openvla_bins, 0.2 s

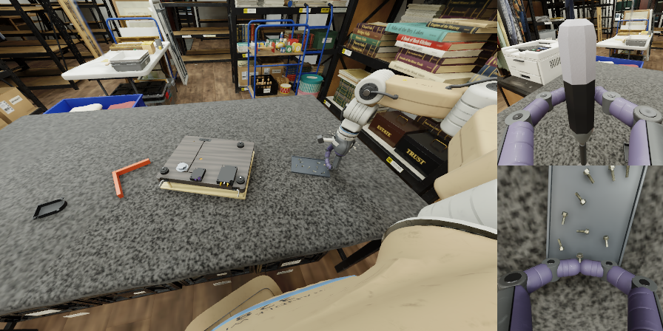R 309 2 656, -8 68 73, 11 -72 68, 0, tips 0 -7 129, 0 6 130. L -708 61 227, -66 -46 60, 75 -47 46, 25, tips 0 21 145, 0 -21 146. Base. Head -29 46. Camera 1254, 0 -70 -72

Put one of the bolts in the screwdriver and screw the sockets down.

125 122 123 128 126 125 0 128 128 128 128 128 128 135 121 135 131 140 127 21 128 128 128 128 128 128 128 128 128 128 128
